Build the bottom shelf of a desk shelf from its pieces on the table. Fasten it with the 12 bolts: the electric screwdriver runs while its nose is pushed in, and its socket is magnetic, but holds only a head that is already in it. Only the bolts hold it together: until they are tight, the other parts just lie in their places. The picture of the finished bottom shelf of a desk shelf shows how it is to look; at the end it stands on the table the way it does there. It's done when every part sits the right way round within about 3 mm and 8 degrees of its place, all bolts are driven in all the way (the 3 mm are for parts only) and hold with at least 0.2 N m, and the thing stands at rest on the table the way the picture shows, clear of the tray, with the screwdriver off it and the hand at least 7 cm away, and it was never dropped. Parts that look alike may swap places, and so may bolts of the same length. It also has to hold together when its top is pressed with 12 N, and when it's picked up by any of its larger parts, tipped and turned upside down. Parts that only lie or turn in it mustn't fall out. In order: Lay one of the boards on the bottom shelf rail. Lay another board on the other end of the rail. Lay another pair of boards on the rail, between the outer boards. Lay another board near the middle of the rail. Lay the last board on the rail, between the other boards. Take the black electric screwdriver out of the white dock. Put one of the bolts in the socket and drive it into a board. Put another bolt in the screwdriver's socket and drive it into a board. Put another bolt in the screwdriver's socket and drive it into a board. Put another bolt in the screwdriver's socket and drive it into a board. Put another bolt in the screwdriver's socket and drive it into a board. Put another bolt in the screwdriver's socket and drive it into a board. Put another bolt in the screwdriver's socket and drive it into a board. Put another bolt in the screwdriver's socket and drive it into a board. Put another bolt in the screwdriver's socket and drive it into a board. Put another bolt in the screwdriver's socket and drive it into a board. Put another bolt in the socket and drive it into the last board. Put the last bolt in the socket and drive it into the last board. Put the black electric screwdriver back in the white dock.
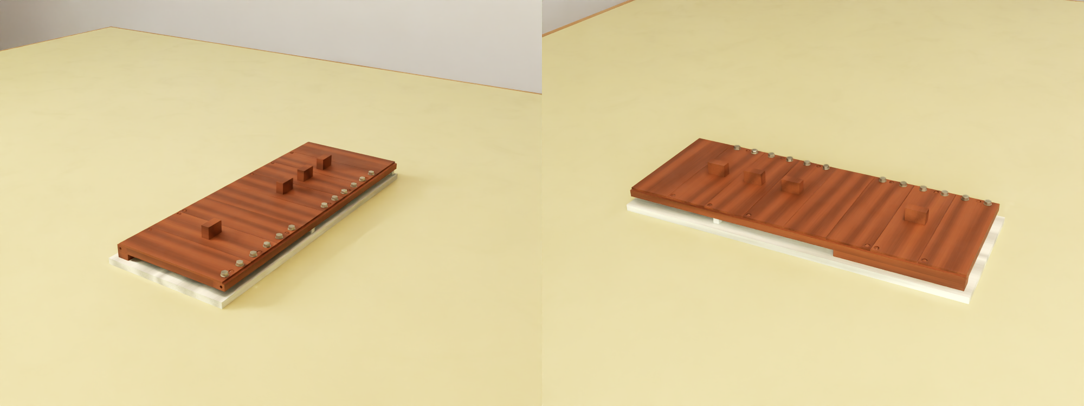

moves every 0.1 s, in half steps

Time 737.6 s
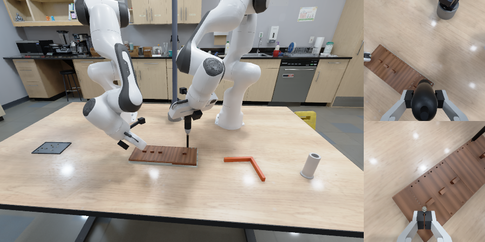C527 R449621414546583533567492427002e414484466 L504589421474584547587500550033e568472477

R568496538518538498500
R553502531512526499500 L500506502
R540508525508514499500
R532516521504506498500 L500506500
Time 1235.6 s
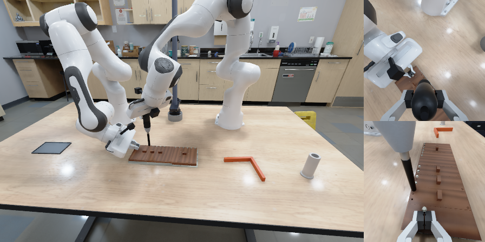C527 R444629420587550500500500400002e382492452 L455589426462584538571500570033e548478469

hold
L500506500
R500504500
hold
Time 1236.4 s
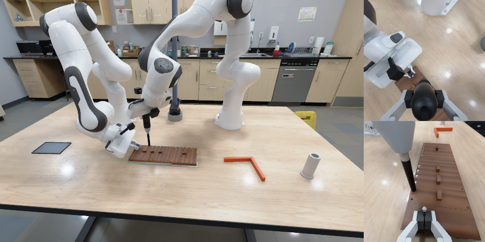C527 R444629420587550500500500400002e382492452 L455589426462585538571500570033e548478469

hold
hold
hold
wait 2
L500506502
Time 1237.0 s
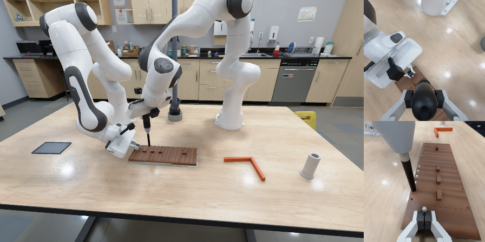C527 R444629420587550500500500400002e382492452 L455589426462585538571500570033e548478469

hold
hold
L502506500
hold
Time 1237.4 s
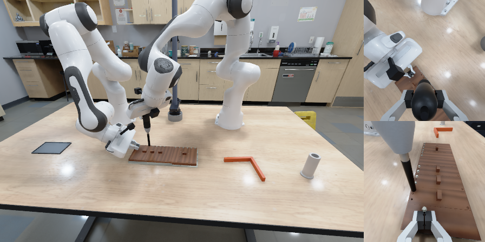C527 R444629420587550500500500400002e382492452 L455589426462585538571500570033e548478469

hold
hold
L500506502
L500508500
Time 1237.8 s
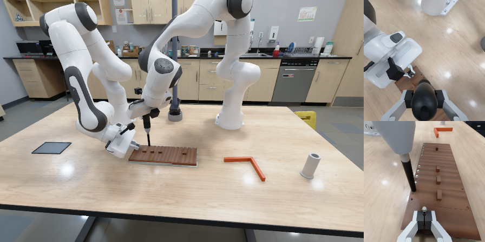C527 R444629420587550500500500400002e382492452 L455589426462584538571500570033e548478469

hold
hold
L502508500
hold
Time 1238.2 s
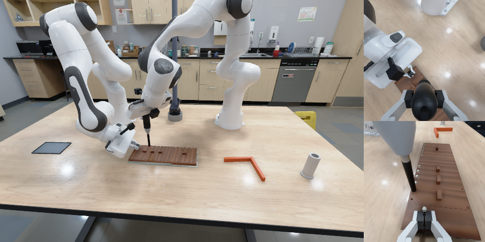C527 R444629420587550500500500400002e382492452 L455590426462584538571500571033e547478469

L500508502
hold
hold
hold
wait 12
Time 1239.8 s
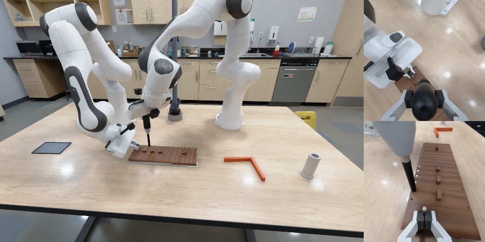C527 R444629420587550500500500400002e382492452 L455590426462584538571500570033e547478469

L500504502
L500500502
L500494502
L500488500
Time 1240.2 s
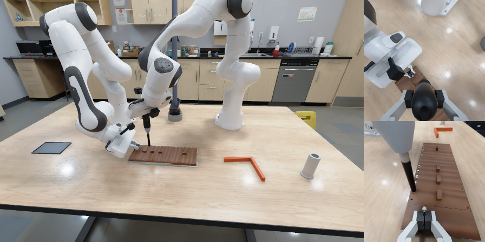C527 R444629420587550500500500400002e382492452 L455589426462585538571500570033e548478469

L500482500
L500472500
L502472498
L502478498
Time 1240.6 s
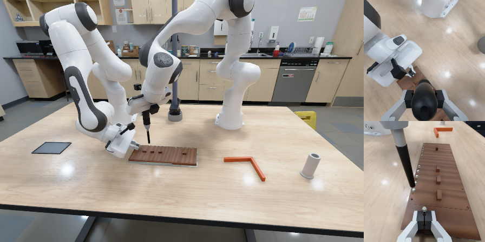C527 R444629420587550500500500400002e382492452 L455584426462585538571500570033e550477471

L502484500
hold
hold
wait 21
R500500500 L500494498
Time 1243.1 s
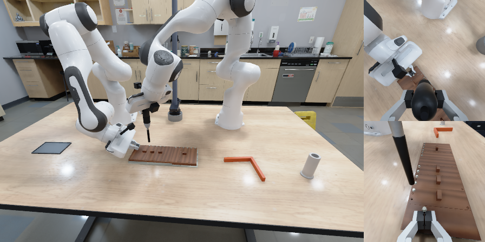C527 R444629420587550500500500400002e382492452 L455583426462585538571500570033e551476472

R500492500 L500486498
R506480499 L502470498500498500500
R514468497500500496500 L504454500500496500500
R534466493499500490500 L518442494500482500500
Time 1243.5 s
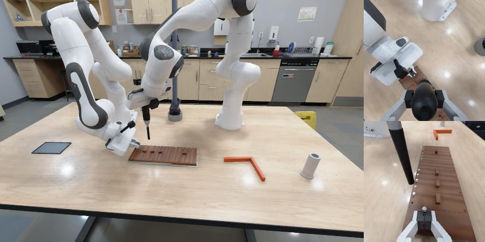C527 R445625420587549500500500400002e384489455 L456577426462585537570500571033e554475474

R551470491501500484500 L535438485500466500500
R574472491500500480500 L550440473500452500500
R587470490500500476500 L558452471500442500500
R589470490500500474500 L558462471500442500500
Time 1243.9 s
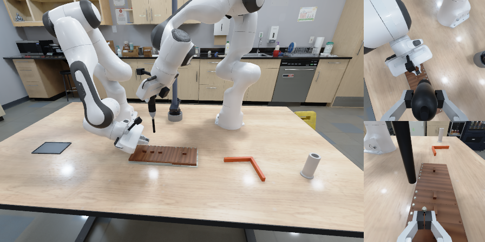C527 R460618418593537500500501400002e386491453 L465566421452585523542500591033e566471484

R579472489500500476500 L552468475500448500500
R564476492500500482500 L542476480500458498500
R548480496499500488500 L535484483498466498500
R532484497 L521496488500480500500
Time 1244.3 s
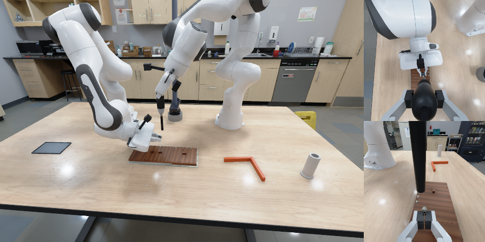C527 R474613416597524500500501400002e387494449 L475561417447585505510500599033e574471492

R520488498e500500500 L510508495500490500500
R512492499 L504512498
hold
hold
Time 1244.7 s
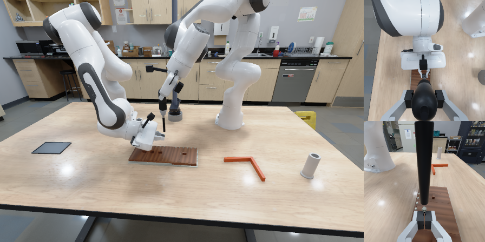C527 R477612416597524500500500400002e387494449 L476562416447585503506500600033e574471493

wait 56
L500500500
L500504500
L500508500
L500512500
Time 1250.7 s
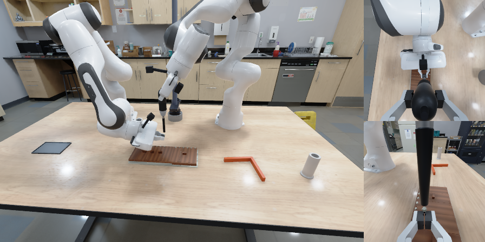C527 R477612416597524500500500400002e387494449 L476563416447585503506500600033e574471492

L500512500500502500500
L500510500
L500506500
L500506502
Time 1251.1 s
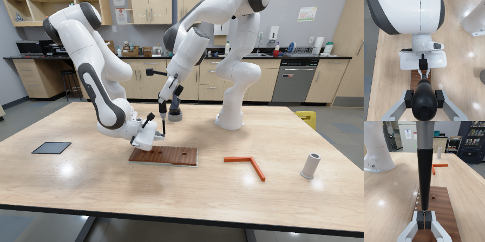C527 R477612416597524500500500400002e387494449 L476565416447585503507500600033e573471491

L500504502
L500502500
L500502498
L500500498500496500500
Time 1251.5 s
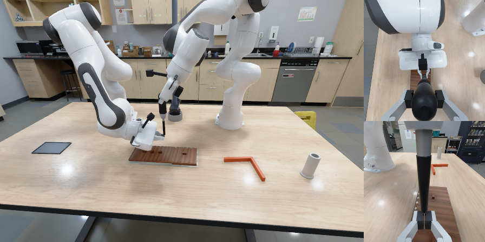C527 R477612416597524500500500400002e387494449 L476566416447585503507500600033e572471490

L498500500500492500500
L500498498
hold
L502498498500504502500
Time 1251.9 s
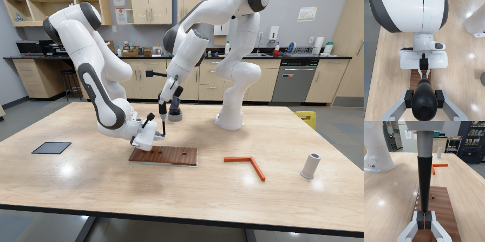C527 R477612416597524500500500400002e387494449 L476566415447585502503500600033e572471491

L502500502498508500500
L502500502498508500500
L502500504500508500500
hold
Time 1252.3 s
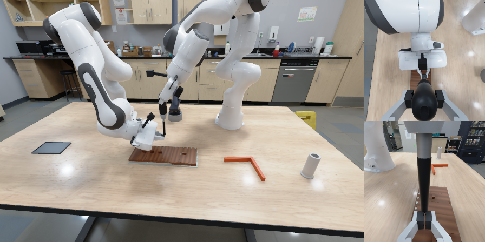C527 R477612416597524500500500400002e387494449 L476567416447585505509500600033e572471490

L498498502500502500500
L496498500500496500500
R500500500 L498498498500494500500
hold
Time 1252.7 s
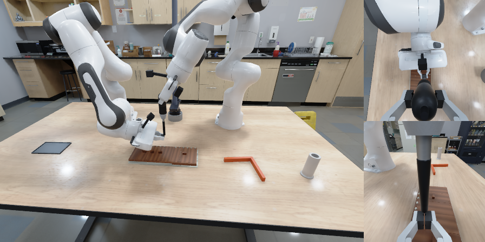C527 R477612416597524500500500400002e387494449 L476567416447585503508501600033e572471490

L502498498500498502500
hold
hold
L500500500
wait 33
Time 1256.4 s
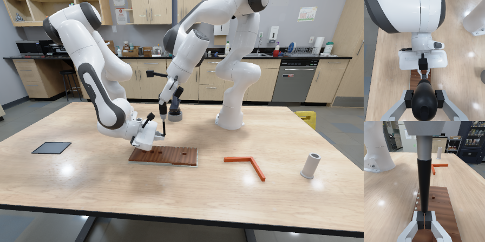C527 R477612416597524500500500400002e387494449 L476567416447585503507500600033e572471490

R500500500500500498514
R500500500500500498508
hold
hold
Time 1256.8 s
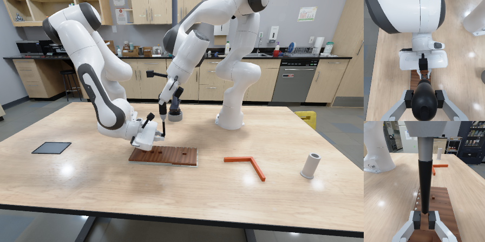C527 R477612416597523500500500400009e387494449 L476567416447584503507500600033e572471490

hold
hold
hold
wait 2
R494500501
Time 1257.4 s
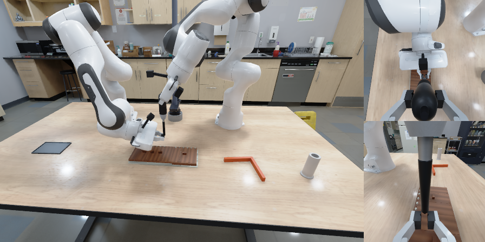C527 R477612416597523500500500400009e387494449 L476567416447584503507501600033e572471490

R486500499
R470502499
R458502500
R442498499
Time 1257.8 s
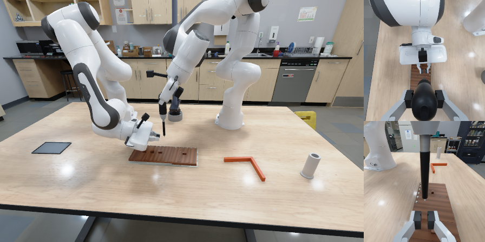C527 R470612416597523500500500400009e385493450 L476567416447584503507501600033e572471490

R432494500
R422492501 L494500503500504500500
R418492501 L487504507500508500500
R416490499 L471512513500514500500
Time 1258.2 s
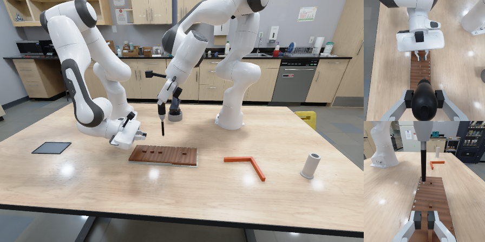C527 R453610416597523500500500400009e381489456 L474568417447584505511501599033e571471489

R418490499 L457518518500522500500
R422492499 L440524525500530500500
R426494499 L428526528500536500500
R436494500 L428528528502536500500
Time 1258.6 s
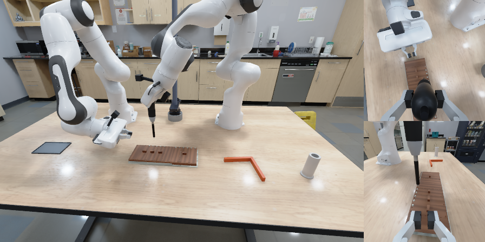C527 R437608416597523500500500400009e376486461 L461573422450585518533500594033e563472482

R448496501 L436526526502534500500
R464498499 L450526521500526500500
R478498498 L465528513500516502500
L479528508500510502500
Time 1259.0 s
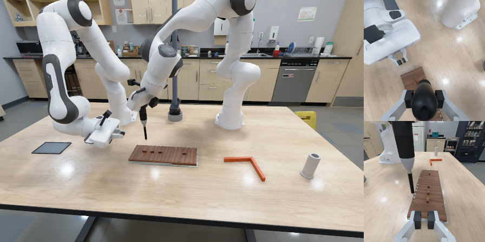C527 R430608416597523500500500400009e374486463 L451580426453585526549500587033e553475475

L488528505
L494522503
R500500500 L498518502500500500500
L500508500
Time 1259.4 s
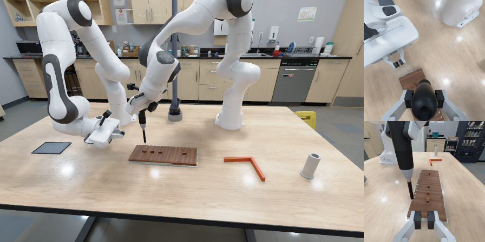C527 R430608416597523500500500400009e374486463 L450584427454585527550500586033e550476473

hold
hold
hold
hold
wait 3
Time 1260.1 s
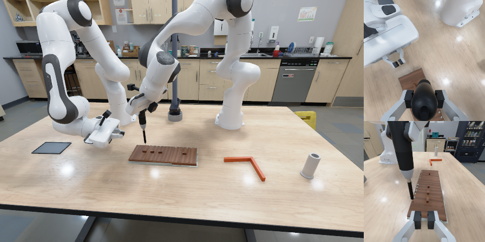C527 R430608416597523500500500400009e374486463 L450584426454585527550500586033e550476473

hold
hold
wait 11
L500502500
L500506500
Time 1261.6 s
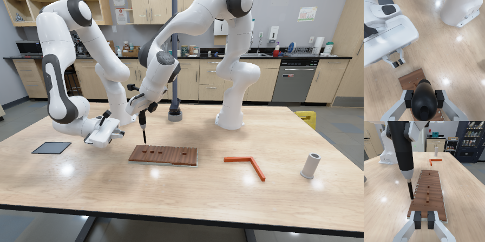C527 R430608416597523500500500400009e374486463 L450585426454585527550500586033e549476473

L500510500
L500508500
L500506498
L500504498
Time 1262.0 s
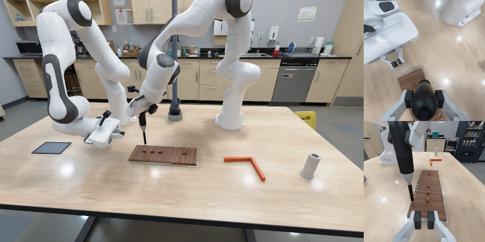C527 R430608416597523500500500400009e374486463 L450587426454585527550500586033e548477472

hold
L502504500
hold
hold
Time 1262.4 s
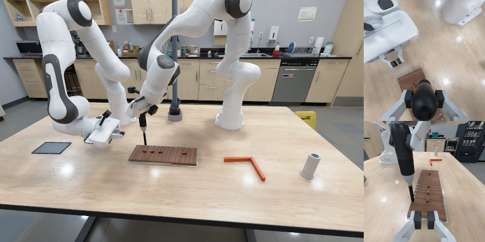C527 R430608416597523500500500400009e374486463 L450588426454585527550500586033e548477471

hold
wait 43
R500500500500500500491
R502506500500500504500 L500500500
R504512502501500510500 L500502500
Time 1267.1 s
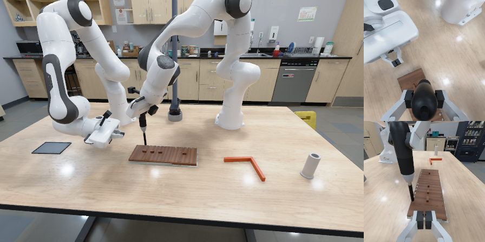C527 R430609416597525500500500400000e374486463 L450588426454585527550500586033e548477471

R512526501500500520500 L498504500
R518540500501500530500
R524546504501500532500 L500502500
R528544503501502530500
